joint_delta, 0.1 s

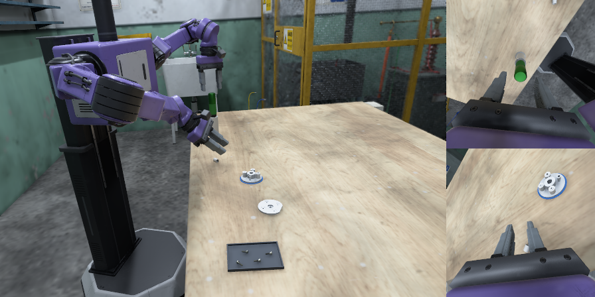R joints 88 39 65 134 -136 -81 -28, 433 -34 73, 67 27 -69, -5 -91 -41, 28. L joints 137 68 60 138 -34 -107 -134, 334 212 228, 0 0 -100, -80 -60 0, 58. Torso joints 693. Camera 683 -969 469, -24 89 -38, 97 24 -5

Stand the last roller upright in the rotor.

R400308569412765066836500 L492504495504486508497500 T505
